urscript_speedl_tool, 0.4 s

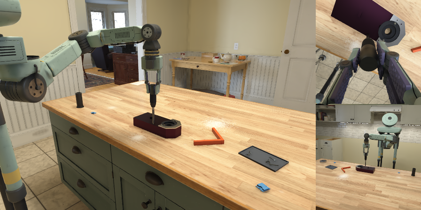R -25 245 951, 1 100 0, 97 -1 -23, 30. Base. Camera 1222, 0 32 95, 100 1 0

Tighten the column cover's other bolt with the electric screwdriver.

speedl(in_tool([-0.001, -0.005, 0.005, 0.00, 0.00, 0.00]), a=5)
rq_move(254)
set_base([0.000, 0.000, 0.000])
